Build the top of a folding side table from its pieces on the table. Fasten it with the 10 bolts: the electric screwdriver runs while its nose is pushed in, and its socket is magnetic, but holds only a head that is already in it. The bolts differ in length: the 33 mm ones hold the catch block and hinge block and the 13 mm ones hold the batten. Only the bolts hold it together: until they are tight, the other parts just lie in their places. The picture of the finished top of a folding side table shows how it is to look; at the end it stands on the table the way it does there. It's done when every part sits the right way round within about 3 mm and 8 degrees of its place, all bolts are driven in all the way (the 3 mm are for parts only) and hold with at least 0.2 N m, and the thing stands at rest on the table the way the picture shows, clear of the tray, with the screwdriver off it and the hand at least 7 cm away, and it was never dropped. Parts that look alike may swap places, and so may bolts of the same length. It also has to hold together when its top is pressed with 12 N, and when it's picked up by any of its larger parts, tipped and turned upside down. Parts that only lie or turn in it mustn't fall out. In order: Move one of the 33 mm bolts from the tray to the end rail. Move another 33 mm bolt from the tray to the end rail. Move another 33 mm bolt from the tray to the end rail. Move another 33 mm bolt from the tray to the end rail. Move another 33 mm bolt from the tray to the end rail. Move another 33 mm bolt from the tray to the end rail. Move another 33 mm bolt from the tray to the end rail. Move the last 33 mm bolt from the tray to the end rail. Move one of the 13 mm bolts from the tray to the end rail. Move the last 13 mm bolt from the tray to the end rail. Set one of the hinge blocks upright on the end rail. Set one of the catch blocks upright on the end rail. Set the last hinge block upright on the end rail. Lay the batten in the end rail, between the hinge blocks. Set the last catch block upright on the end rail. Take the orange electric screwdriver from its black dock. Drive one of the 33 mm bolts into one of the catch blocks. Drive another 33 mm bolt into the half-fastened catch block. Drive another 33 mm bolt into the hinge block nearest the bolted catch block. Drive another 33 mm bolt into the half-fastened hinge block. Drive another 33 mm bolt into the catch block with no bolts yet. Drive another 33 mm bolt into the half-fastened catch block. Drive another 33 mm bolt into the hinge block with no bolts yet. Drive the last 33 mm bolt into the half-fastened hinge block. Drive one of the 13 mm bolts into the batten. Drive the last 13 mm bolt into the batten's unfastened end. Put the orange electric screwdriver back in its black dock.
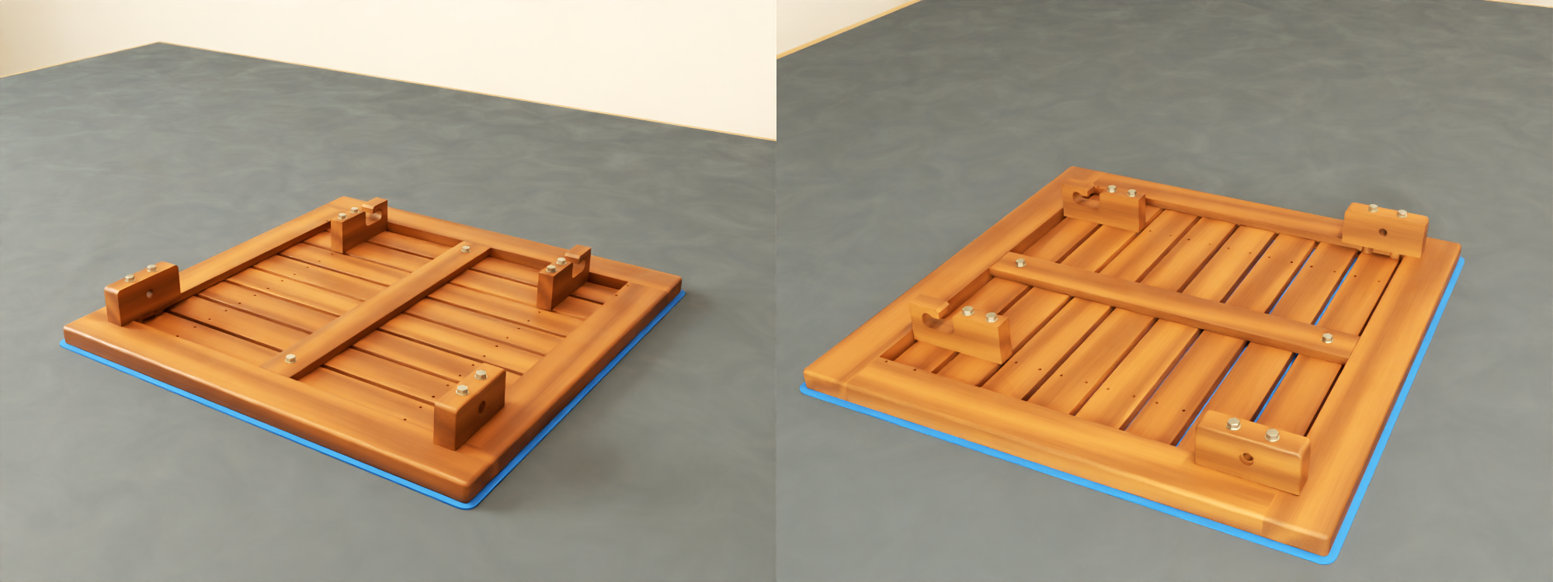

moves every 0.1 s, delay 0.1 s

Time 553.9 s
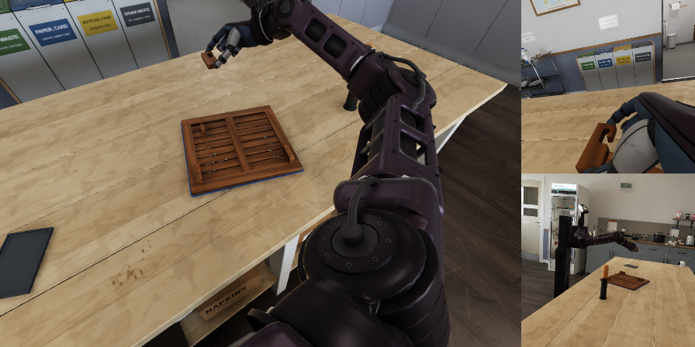C550 R472566393427561469460500592038t513505605i513574606m506538553r492536547l482535542e552557333 E449550

R504499504503501491500
R506507506505501487500
R507514507506501484500
R507517508506501483500
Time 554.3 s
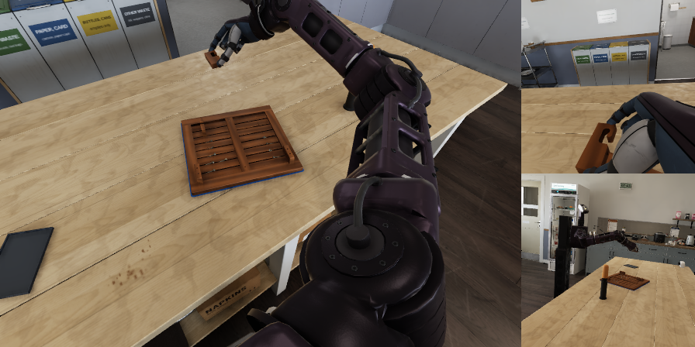C550 R474567395435571472461500592038t513505605i513574606m506538553r492536547l482535542e550556334 E449550

R507518508507501482500
R507518509507502482500
R507518509507502482500
R507518508507501482500
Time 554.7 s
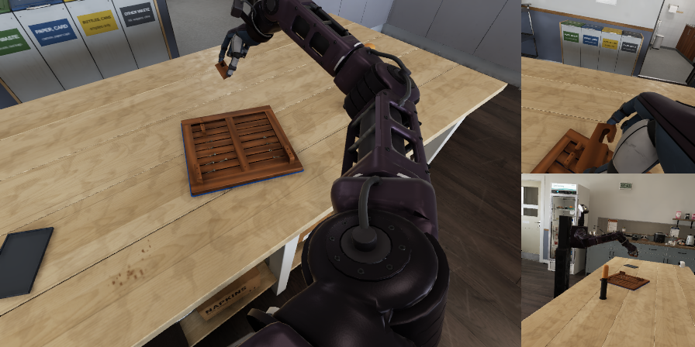C550 R478576400456588481463502593038t513505605i513574606m506538553r492536547l482535542e546556335 E449550

R507518508507501482500
R507519508507501482500
R507519508506501482500
R507519508506502482500
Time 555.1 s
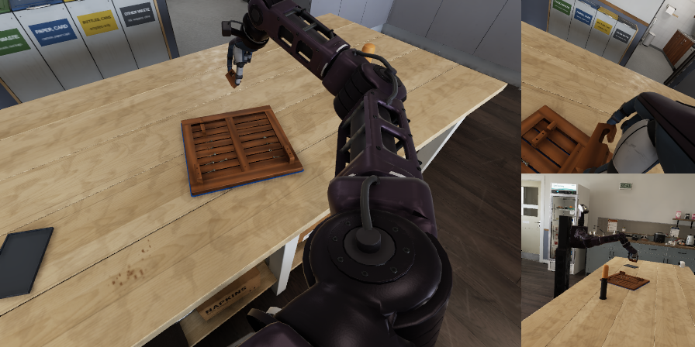C550 R482584404480598490465502594038t513505605i513574606m506538553r492536547l482535542e542557337 E449550

R506519508507502482500
R507519509507501482500
R507519508507501482500
R507520508507501482500
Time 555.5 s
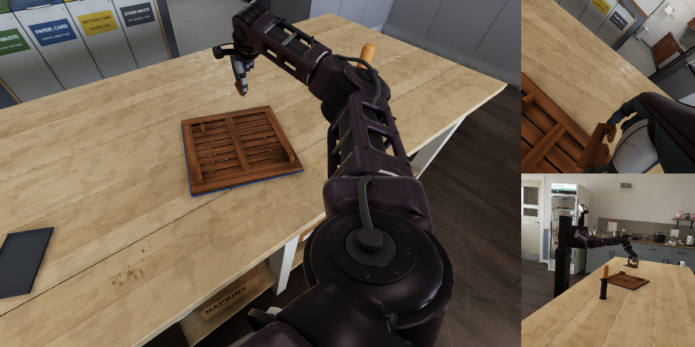C550 R486593408507600500468502595038t513505605i513574606m506538553r492536547l482535542e537559338 E449550

R507520508507501482500
R507520508507501482500
R507520508507502482500
R507520508506502483500
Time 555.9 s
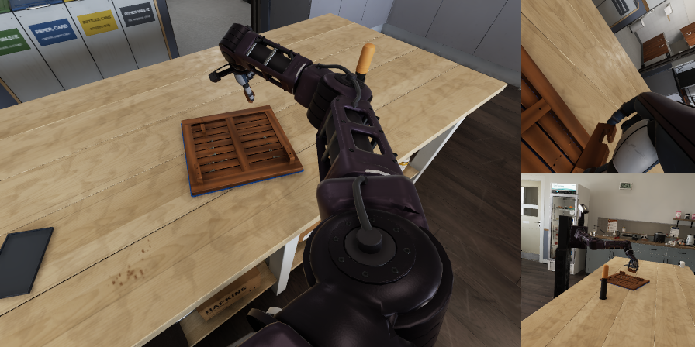C550 R490601413533594509470501595038t513505605i513574606m506538553r492536547l482535542e531562339 E449550

R507521507506501484500
R506523506505500486500
R504524504504500490500
R502525502503500494500t501514499
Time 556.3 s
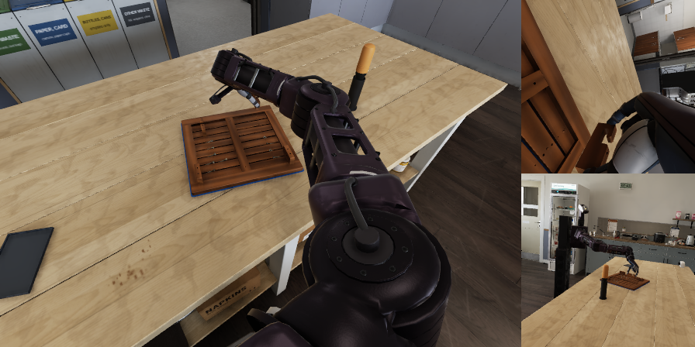C550 R494610417554583515472501596038t513505605i513574606m506538553r492536547l482535542e523566338 E449550

R502524500502500497500
R501520499
R501513499
R500505499
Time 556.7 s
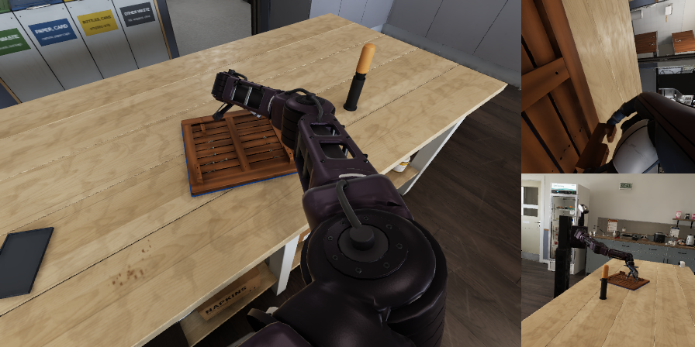C550 R495621418559579517472500596038t513505604i513574606m506538553r492536547l482535542e519571337 E449550

hold
hold
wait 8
R500501498500500499500
R499505497
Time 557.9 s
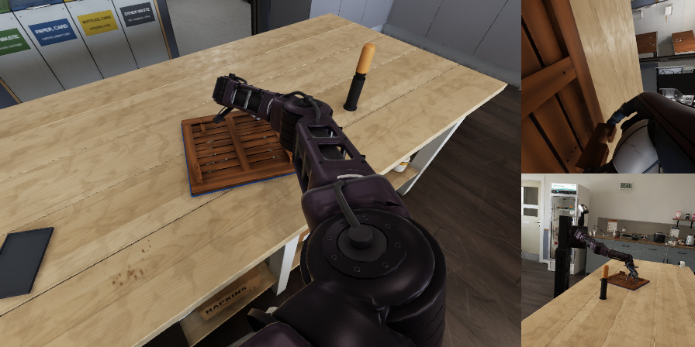C550 R495622418559579518472500596038t513505604i513574606m506538553r492536547l482535542e519572337 E449550

R498507496501500499500e499500500
R499505497
R501502499
R500502499
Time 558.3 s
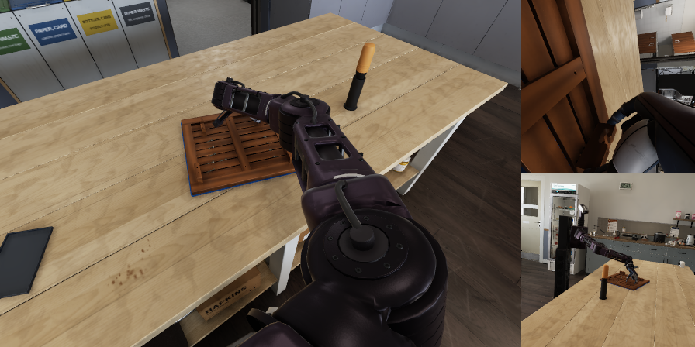C550 R495624417560578518472499596038t513505604i513574606m506538553r492536547l482535542e518572337 E449550

R500502498
R500501499
R500501499
hold
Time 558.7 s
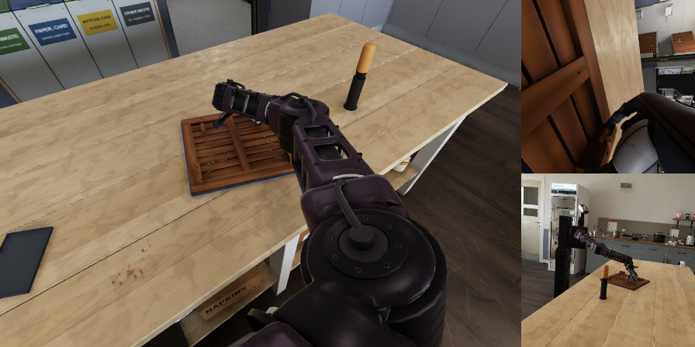C550 R495625417560578518472499596038t513505604i513574606m506538553r492536547l482535542e518572337 E449550

hold
hold
hold
hold
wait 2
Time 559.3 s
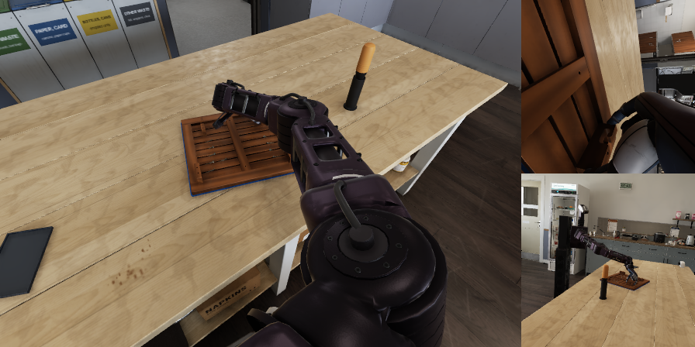C550 R495626417560578518472499596038t513505604i513574606m506538553r492536547l482535542e517572337 E449550

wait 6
Rt501510500i500489500
Rt500503500i500497500
Rt500499500i500501500
Rt500497500i500503500
Rt500497500i500503500
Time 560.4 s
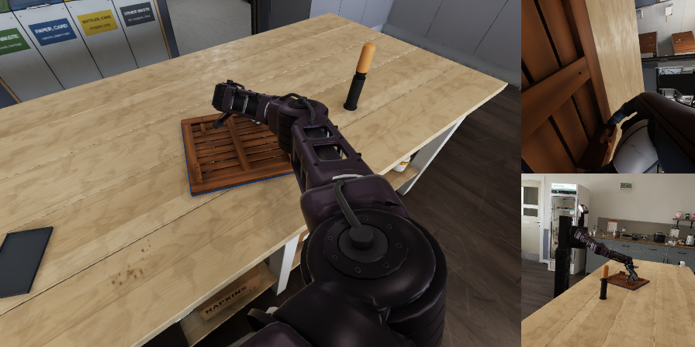C550 R495626417560578518472499596040t512504604i512576605m506538553r492536547l482535542e517572337 E449550

hold
Rt501492500i501506500m500499503r500499503l500499502
Rt501491500i501507500m500500505r500498505l500498504
Rt500493500m499500505r500498506l500498506
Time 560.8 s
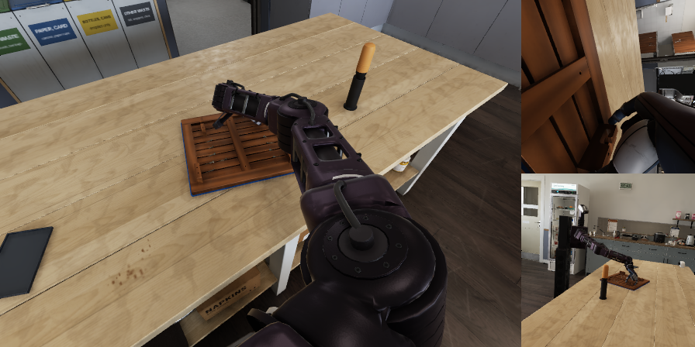C550 R495626417560578518472500596047t512500605i512580605m506537554r491536547l482535543e517572337 E449550

Ri500502500m499500505r500499505
Rm500499504r500500504l500500503
Rl500500502
Rm500500502
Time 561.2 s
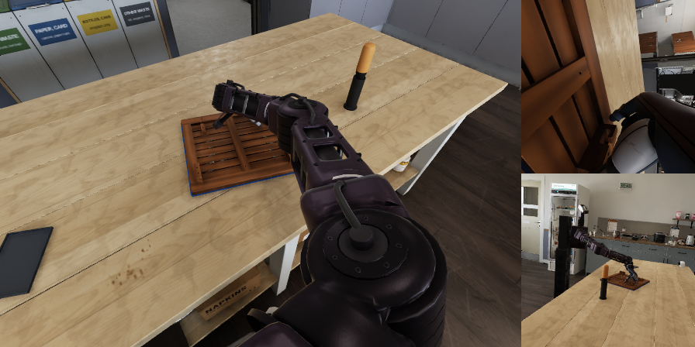C550 R495626417560578518472499596055t512493604i513585605m505537561r492534554l482533549e517572337 E449550

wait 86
R500498499
R499493498
R498486498
R498482498
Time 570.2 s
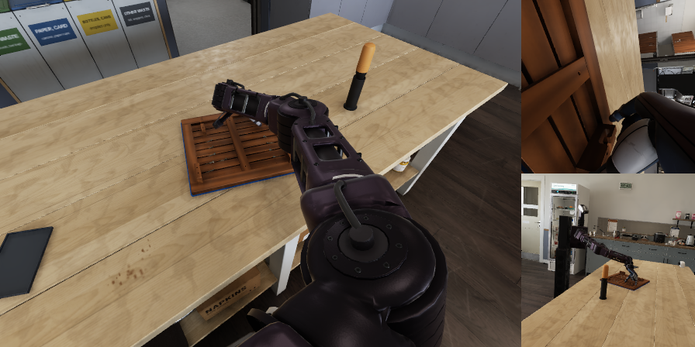C550 R494625417560578518472499596055t512493604i513584605m505537562r492534555l482533550e518572337 E449550

R498480498
R498475498
R499468499
R500460499
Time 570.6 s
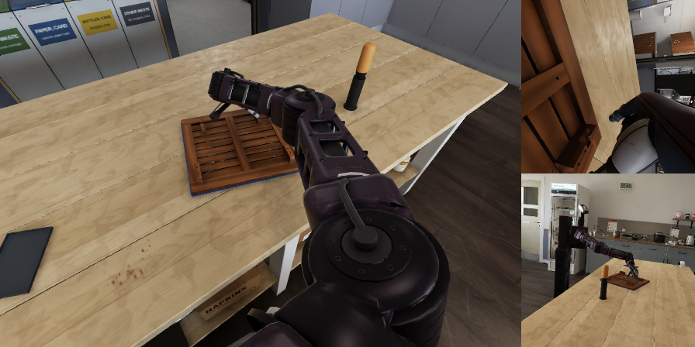C550 R493616417560578518472499596055t512493604i513584605m505537562r492534555l482533550e520568338 E449550

R500454499
R500450499
R499450498e503477503
R499449498e502466503
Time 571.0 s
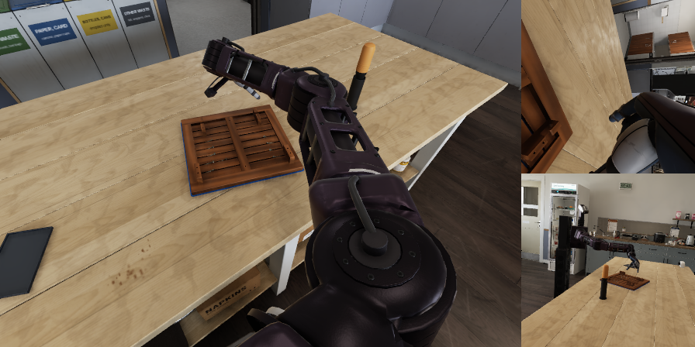C550 R493598417560578518472499596055t512493604i513584605m505537562r492534555l482533550e522561339 E449550

R500450499e500459501
R501454499500500500500e499460499
R500461498e498467498
R501469499
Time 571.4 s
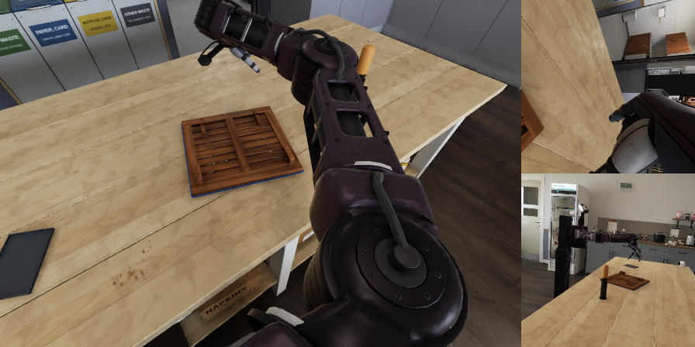C550 R493578417560578518471499596055t512493604i513584605m505537562r492534555l482533550e523546340 E449550

R500476499e497483498
R500487499
hold
hold
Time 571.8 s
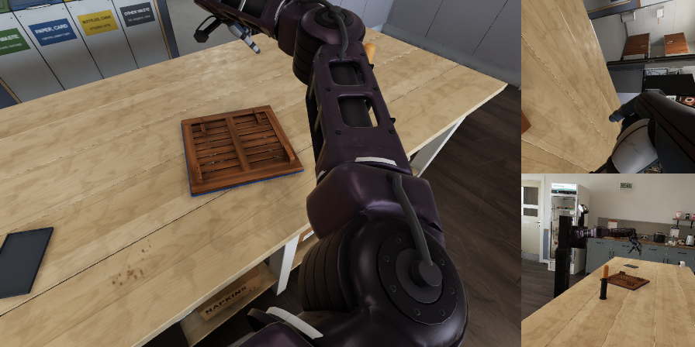C550 R493567417560578518472499596055t512493604i513584605m505537562r492534555l482533550e522538339 E449550

hold
R500499498
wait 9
B499496493
B498487478
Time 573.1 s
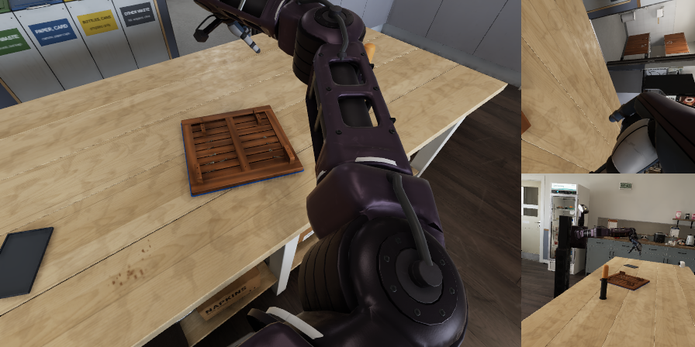C550 R493567417560578518472499596055t512493604i513584605m505537562r492534555l482533550e522538339 E449550

B496477461
B494468447
B493464440
B493465441
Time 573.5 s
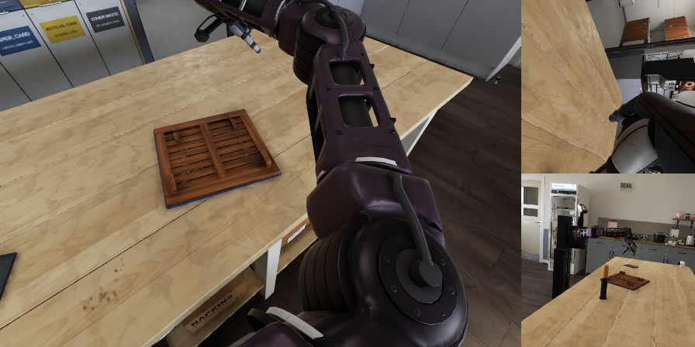C550 R494567417560578518472499596055t512493604i513584605m505537562r492534555l482533550e523539340 E449550

B494470449
B496479463
B498490482
B500493488
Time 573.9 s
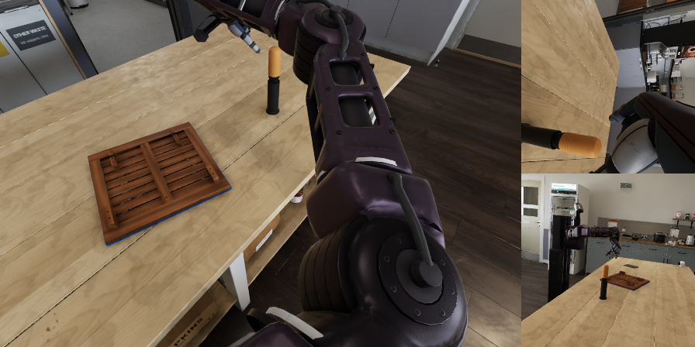C551 R493568416559578518472499596055t512493604i513584605m505537562r492534555l482533550e521538338 E449550

B502487478
B503476460
B503468446
B502464440
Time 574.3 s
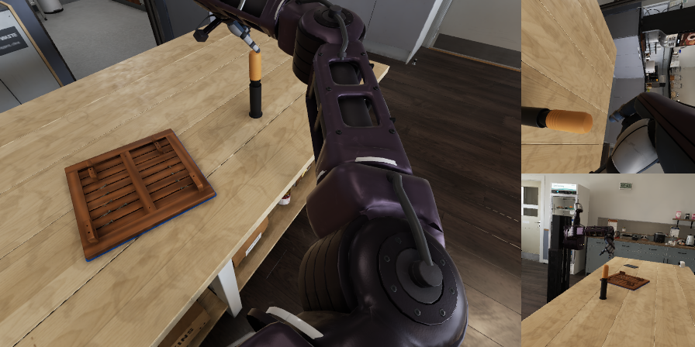C550 R494567417560578519472499596055t512493604i513584605m505537562r492534555l482533550e523539340 E449550

B502464441
B502470451
B502480465
B501491484
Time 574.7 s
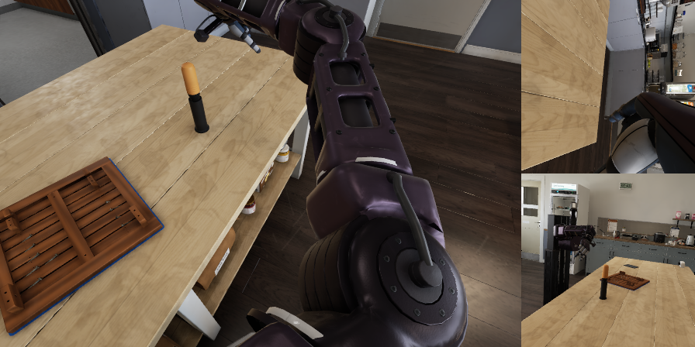C551 R493568416559578518472499596055t512493604i513584605m505537562r492534555l482533550e521538339 E449550

hold
hold
hold
hold
